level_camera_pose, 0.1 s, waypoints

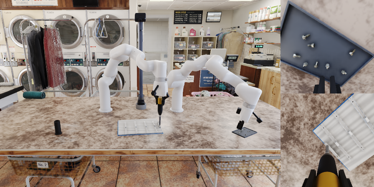R 141 418 1279, 1 100 0, -82 0 57, 36. L 699 576 1217, -18 98 11, -48 1 -88, 8. Camera 627, 0 27 96, 100 0 0
R535604570501600500418500557036 L675644554482598511452501412008

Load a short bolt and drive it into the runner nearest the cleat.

R535605570500600500418500557000 L675644554482598511452501412009
